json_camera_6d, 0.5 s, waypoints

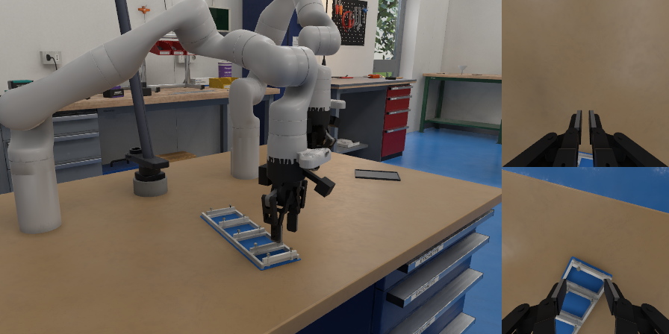R 67 118 828, 0 96 27, -57 22 -79, 55. L 167 -17 1122, -1 97 26, 67 20 -71, 10. Camera 408, 1 -96 -26
{"right": {"position": [0.067, 0.118, 0.828], "rotation": [0.823, 0.157, -0.547, -0.569, 0.220, -0.793], "gripper": 0.055}, "left": {"position": [0.167, -0.017, 1.122], "rotation": [0.741, -0.168, 0.650, 0.671, 0.201, -0.714], "gripper": 0.010}}

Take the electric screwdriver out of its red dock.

{"right": {"position": [-0.023, 0.069, 0.815], "rotation": [0.884, 0.129, -0.450, -0.468, 0.233, -0.852], "gripper": 0.055}, "left": {"position": [0.167, -0.017, 1.122], "rotation": [0.741, -0.168, 0.650, 0.671, 0.201, -0.713], "gripper": 0.010}}
